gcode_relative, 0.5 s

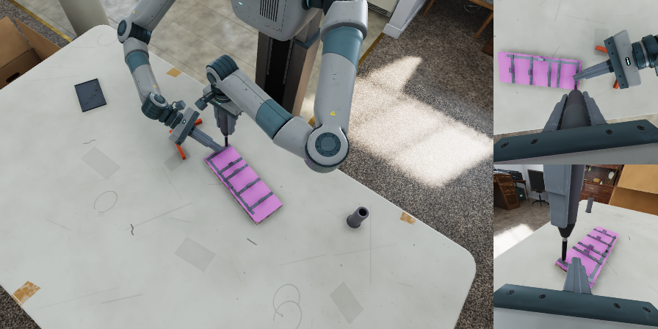R 453 78 47, -23 84 -50, 97 26 0, 0. L 417 91 152, -1 0 -100, 0 -100 0, 37. Base. Camera 890 501 1056, -39 -26 -88, -60 80 3

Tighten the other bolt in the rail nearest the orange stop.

T1 G91 G1 X0.0 Y0.2 Z-2.2 A0.2 B0.0 C0.0 S0.0
T2 G91 G1 X0.6 Y-0.3 Z-8.6 A0.0 B0.0 C0.0 S0.4
